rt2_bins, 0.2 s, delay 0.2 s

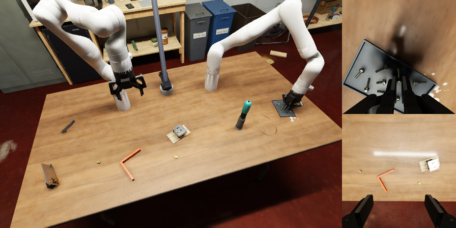R 400 -235 392, 0 0 -100, 0 100 0, 85. L 422 707 29, 0 0 -100, 95 32 0, 8. Camera 1001 -186 923, -64 13 -76, 26 96 -5

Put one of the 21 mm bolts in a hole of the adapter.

0 133 104 121 128 128 128 0 124 121 140 128 128 128 233
